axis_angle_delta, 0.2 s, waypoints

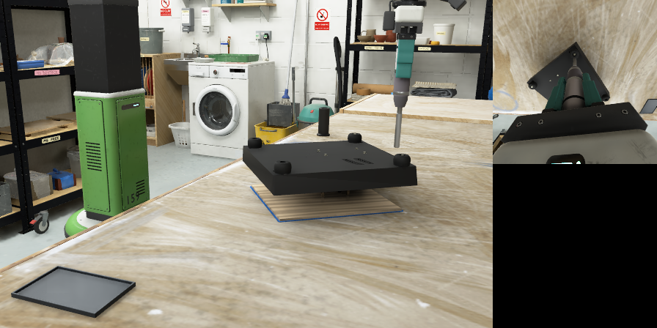R 905 -252 295, -1 0 -100, 26 -97 0, 31. Base. Camera 1099 -1311 375, -44 86 -26, 89 46 0

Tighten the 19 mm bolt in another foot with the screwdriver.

position: 1.1 0.3 -0.8; rotation: -0.45 0.40 -0.80 0.2; gripper: 0.0
base: 0.0 0.0 0.0
